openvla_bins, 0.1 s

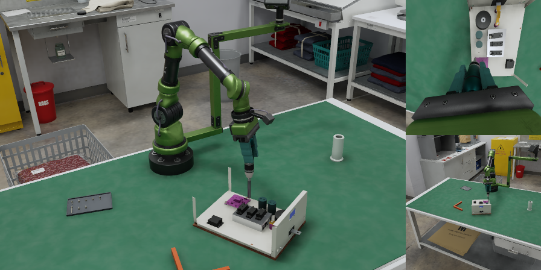R 148 65 1421, 21 90 38, -45 44 -78, 31. Camera 905, -4 -89 -46

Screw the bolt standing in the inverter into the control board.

128 129 129 128 128 128 0
